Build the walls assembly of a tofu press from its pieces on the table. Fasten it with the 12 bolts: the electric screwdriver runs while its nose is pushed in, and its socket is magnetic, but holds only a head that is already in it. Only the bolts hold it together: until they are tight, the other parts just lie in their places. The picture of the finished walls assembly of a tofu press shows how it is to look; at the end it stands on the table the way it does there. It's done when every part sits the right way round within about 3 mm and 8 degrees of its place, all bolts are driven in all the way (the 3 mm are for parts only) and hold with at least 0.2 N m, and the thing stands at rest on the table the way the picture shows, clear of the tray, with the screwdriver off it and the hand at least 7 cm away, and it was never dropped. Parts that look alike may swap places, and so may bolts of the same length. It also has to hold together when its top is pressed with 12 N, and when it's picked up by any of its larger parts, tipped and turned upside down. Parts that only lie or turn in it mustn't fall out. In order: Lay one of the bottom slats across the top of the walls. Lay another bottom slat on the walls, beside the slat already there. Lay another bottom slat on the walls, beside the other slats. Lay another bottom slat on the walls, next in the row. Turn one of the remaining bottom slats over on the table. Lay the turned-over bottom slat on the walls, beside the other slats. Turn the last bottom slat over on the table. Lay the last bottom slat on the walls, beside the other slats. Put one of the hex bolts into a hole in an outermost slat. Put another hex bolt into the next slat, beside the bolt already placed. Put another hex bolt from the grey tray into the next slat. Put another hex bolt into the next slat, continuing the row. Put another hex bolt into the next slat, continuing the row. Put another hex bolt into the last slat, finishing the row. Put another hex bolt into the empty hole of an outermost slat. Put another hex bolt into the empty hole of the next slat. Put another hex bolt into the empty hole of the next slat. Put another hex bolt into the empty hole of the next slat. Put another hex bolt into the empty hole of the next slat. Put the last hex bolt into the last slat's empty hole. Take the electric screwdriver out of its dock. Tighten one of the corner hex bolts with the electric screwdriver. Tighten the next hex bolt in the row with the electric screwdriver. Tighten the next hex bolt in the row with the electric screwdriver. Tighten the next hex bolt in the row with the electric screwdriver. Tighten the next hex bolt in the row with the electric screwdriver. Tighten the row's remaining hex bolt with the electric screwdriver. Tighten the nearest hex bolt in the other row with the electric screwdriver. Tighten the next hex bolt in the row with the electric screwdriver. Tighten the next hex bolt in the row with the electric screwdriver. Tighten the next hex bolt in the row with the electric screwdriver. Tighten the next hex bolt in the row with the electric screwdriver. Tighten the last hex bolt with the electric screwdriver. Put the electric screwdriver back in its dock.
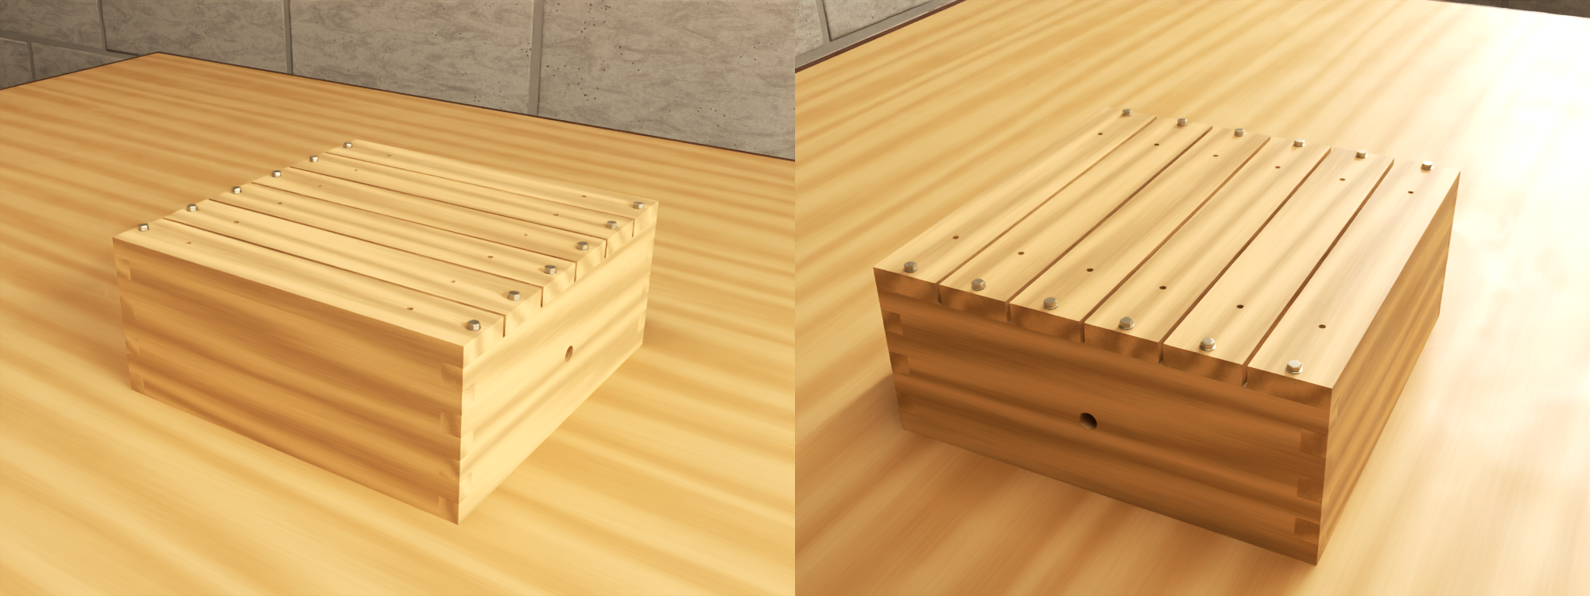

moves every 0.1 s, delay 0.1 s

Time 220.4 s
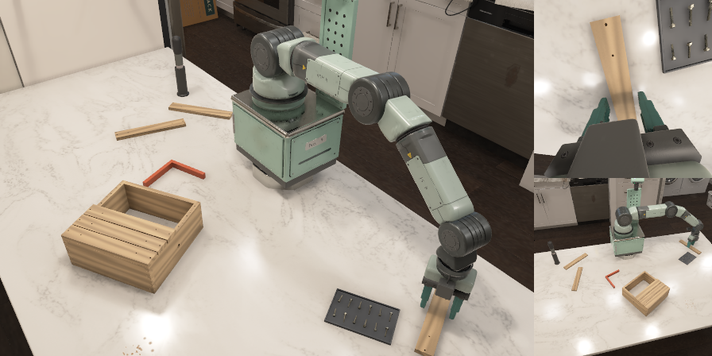C538 R594726413500600500413500549052e560628475

R501504500
R500503500
hold
R500501500500500500460
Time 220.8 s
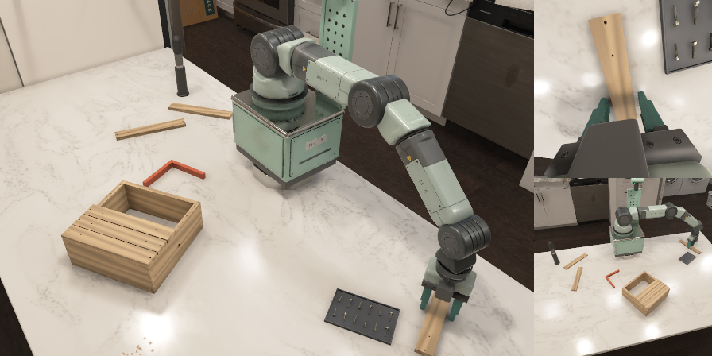C538 R595727413500600500413500549052e560629475

R500500500500500500460
R500500500500500500460
R500500500500500500490
R500500500500500500490
